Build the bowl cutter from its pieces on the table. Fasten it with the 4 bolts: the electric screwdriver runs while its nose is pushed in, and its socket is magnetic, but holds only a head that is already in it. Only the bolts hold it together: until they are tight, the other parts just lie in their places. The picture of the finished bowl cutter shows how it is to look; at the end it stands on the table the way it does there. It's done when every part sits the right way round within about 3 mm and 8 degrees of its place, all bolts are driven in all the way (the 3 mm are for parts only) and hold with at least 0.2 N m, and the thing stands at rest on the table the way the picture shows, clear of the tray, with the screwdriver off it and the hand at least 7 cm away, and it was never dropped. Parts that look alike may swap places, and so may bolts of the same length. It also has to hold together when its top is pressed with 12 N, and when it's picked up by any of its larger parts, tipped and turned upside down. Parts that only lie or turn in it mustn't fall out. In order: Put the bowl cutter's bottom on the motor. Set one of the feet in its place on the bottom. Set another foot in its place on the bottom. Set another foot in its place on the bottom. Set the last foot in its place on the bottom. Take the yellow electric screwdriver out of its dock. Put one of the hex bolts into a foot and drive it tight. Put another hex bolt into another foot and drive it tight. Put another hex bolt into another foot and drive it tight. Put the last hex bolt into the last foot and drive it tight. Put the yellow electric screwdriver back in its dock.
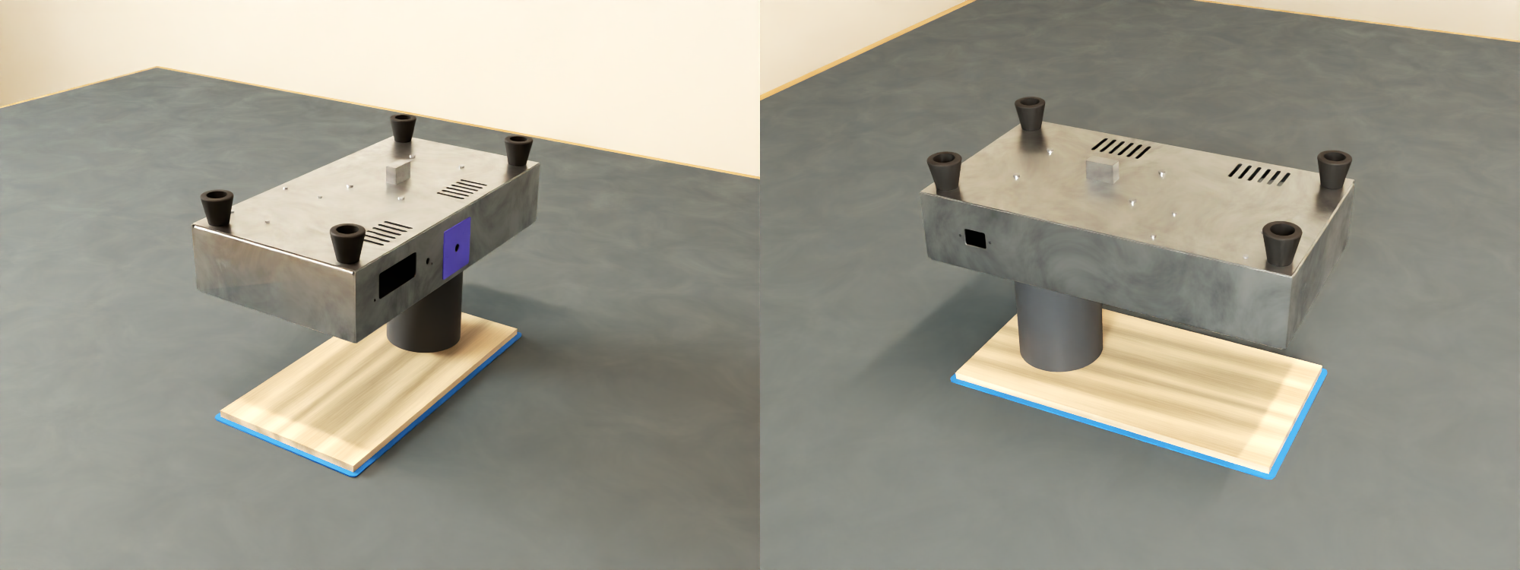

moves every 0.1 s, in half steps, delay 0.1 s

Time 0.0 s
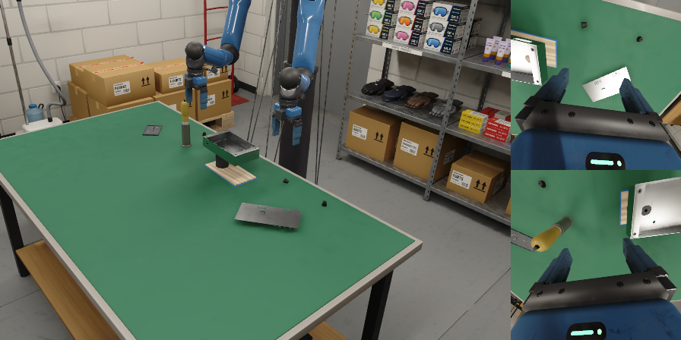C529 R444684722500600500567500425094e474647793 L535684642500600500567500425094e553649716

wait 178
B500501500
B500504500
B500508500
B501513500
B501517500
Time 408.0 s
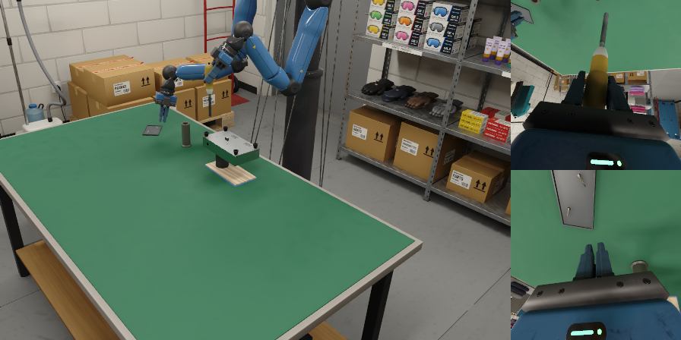C529 R395726773481597482593523529009e482661810 L457645692439579489521502402039e542658722

R459536575524472490500 L486494519500502500500
R473542556519478484500 L489496515
R487542533516482481500 L490496513500502500500
R497536514512486482500 L492496512
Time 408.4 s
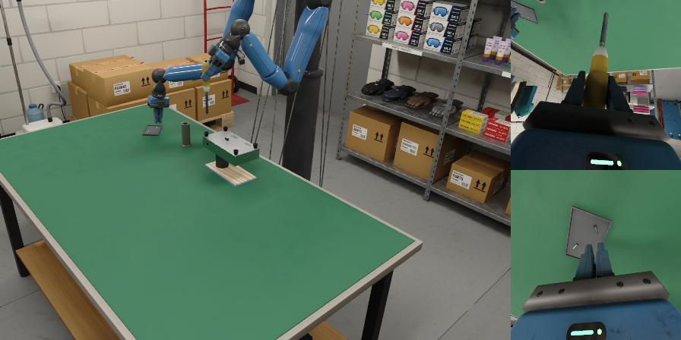C529 R387735788493600496586508550009e469658808 L454645696439579490519502402039e540657723

R501522504506492489500 L497496508
hold
L503496501
R500498500500500500500
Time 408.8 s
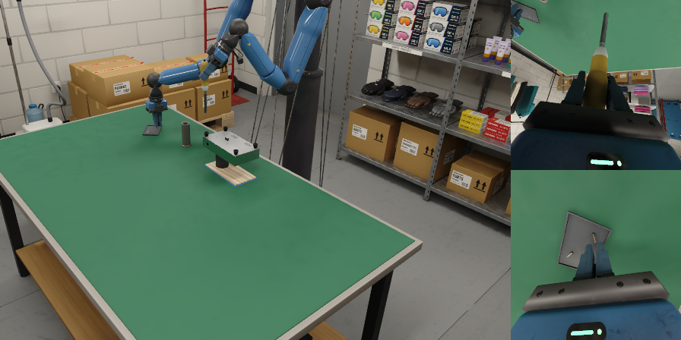C529 R387739789500600500584500554009e462655806 L453644697439579490518502402039e539657723

hold
hold
hold
hold
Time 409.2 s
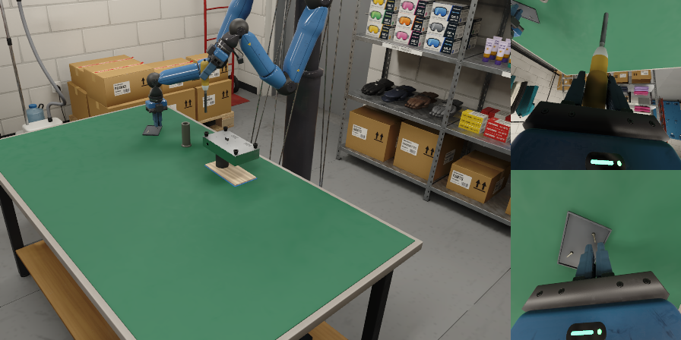C529 R387739789500600500584500555009e461655806 L453644697439579490518502402039e539657723

hold
R503498501
hold
hold
hold
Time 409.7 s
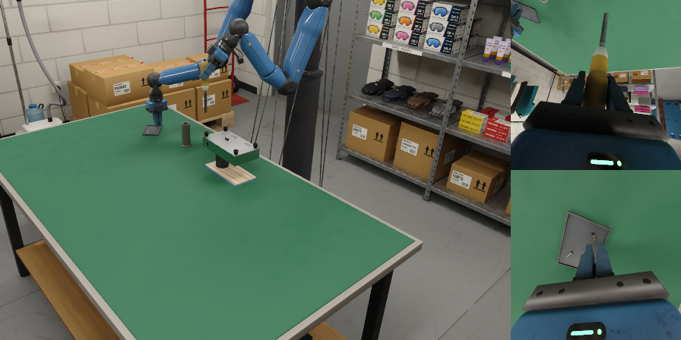C529 R387739789500600500584500555009e462655806 L453644697439579490519502402039e539657723

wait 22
R498500501497500497500
R497500503489500494500
R496502506483500490500
R498504505476500484500
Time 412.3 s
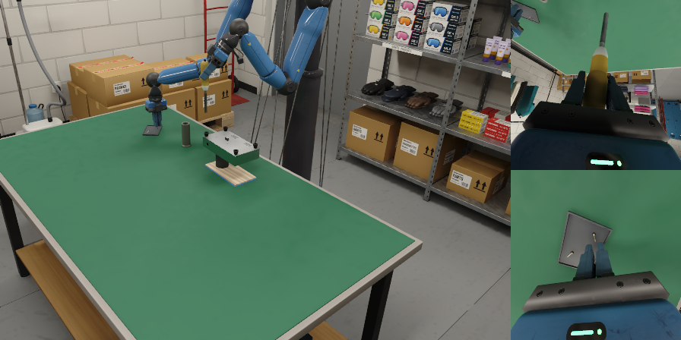C529 R387739789502600496584500555009e460655807 L453644697439579490519502402039e539657723

R497502503474500483500
R499500503477500486500
R499500503481500490500
R499500503486500493500
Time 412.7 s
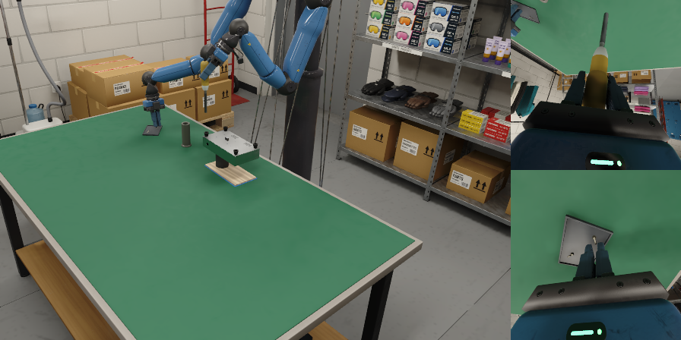C529 R386740790514597478584500555009e451651810 L453644697439579490518502402039e539657723

R499498503491500495500
R501498502
hold
hold
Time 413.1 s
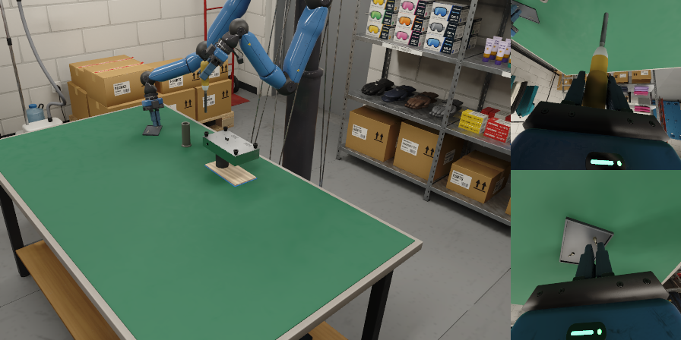C529 R386740790518594471584500555009e447649811 L453644697439579490519502402039e539657723

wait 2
R500500500
R500502500
R500504500
R502506499
R503506501
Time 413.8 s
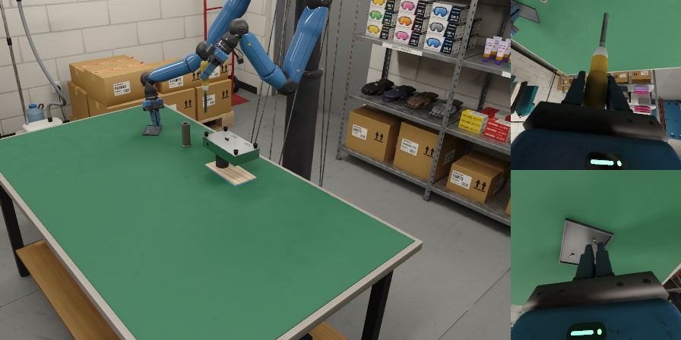C529 R386740790518594472584500555009e446648811 L453644697439579490519502402039e539657723

R501506502
R500506500
R500504500
R500504500
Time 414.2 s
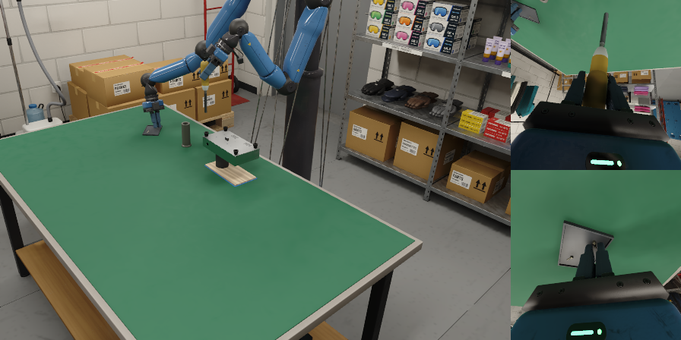C529 R386742790518594472584500555009e445648811 L453644697439579490519502402039e539657723

R500504500
R500500500
hold
hold
